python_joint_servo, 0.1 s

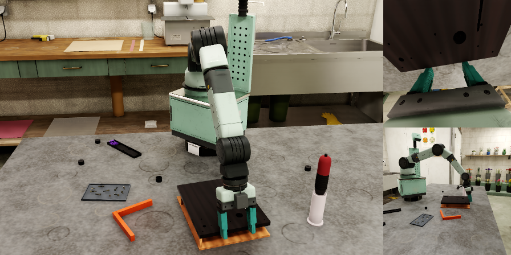R joints -39 66 11 76 -16 24 1, 440 432 54, 15 22 -96, -82 57 0, 70. Camera 1141 840 712, -71 -58 -40, -63 78 0
arm.servo_j([-0.681, 1.148, 0.191, 1.329, -0.283, 0.414, 0.021])
arm.gripper.move(0.070)

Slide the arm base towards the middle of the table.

arm.servo_j([-0.676, 1.123, 0.183, 1.398, -0.285, 0.381, 0.027])
